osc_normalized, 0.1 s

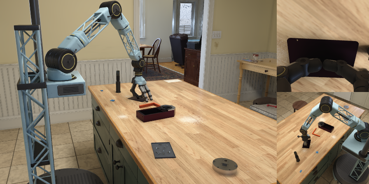R 647 334 775, 0 0 -100, 55 -84 1, 0, tips 0 -14 158, 30 102 173, 0 10 160, -30 102 173. Camera -14 -1526 1362, 32 91 -26, 94 -33 0

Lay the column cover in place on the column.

[0.003, -0.003, 0.022, 0.000, 0.000, 0.000, 1.00, 0.000, 0.000, 0.000, 0.000, 0.000, 0.000, 0.000, 0.000, 0.000, 0.000, -0.013, 0.003]
